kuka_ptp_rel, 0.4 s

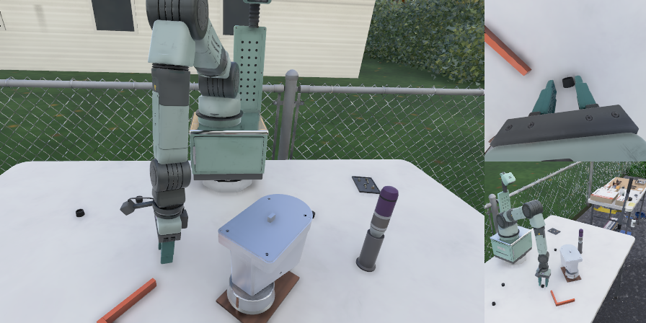R joints 15 54 -1 116 -42 8 -80, 400 -171 30, 3 -13 -99, -96 -28 1, 38. Camera 923 -43 551, -89 10 -45, 9 100 4

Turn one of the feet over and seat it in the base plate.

PTP_REL {A1 25.71, A2 6.18, A3 23.89, A4 -8.55, A5 6.28, A6 17.51, A7 -19.85}
